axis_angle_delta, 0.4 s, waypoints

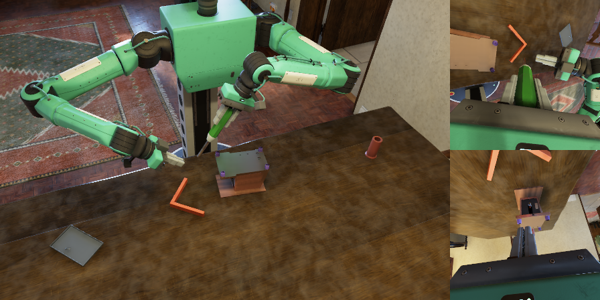R 482 -252 205, 6 75 -65, -100 7 -2, 2. L 493 -108 351, -5 -50 -87, -8 -86 50, 29. Camera 1303 -425 1096, -65 27 -71, 36 93 2

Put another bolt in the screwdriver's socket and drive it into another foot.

right position: 0.1 4.2 -0.7; rotation: 0.90 0.33 -0.28 2.8; gripper: 0.0
left position: 0.0 0.0 0.1; rotation: -0.99 -0.09 0.05 0.1; gripper: 0.1
